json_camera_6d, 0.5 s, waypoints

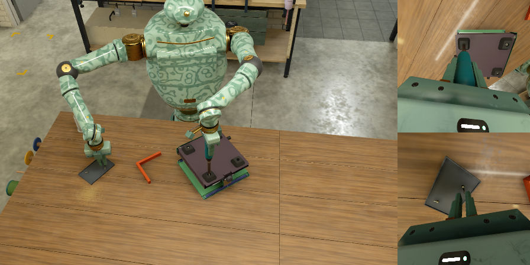R -449 141 1716, 3 68 73, 99 -13 7, 9. L 42 66 1445, 3 68 73, -31 -69 66, 31. Base. Camera 1385, -3 -68 -73
{"right": {"position": [-0.449, 0.141, 1.716], "rotation": [-0.144, -0.721, 0.678, 0.989, -0.128, 0.075], "gripper": 0.009}, "left": {"position": [0.042, 0.066, 1.445], "rotation": [-0.952, 0.242, -0.189, -0.306, -0.690, 0.656], "gripper": 0.031}, "base": [0.000, 0.000, 0.000]}

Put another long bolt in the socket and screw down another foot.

{"right": {"position": [-0.449, 0.140, 1.716], "rotation": [-0.144, -0.721, 0.678, 0.989, -0.128, 0.075], "gripper": 0.010}, "left": {"position": [0.043, 0.068, 1.448], "rotation": [-0.952, 0.241, -0.189, -0.306, -0.690, 0.656], "gripper": 0.021}, "base": [0.000, 0.000, 0.000]}
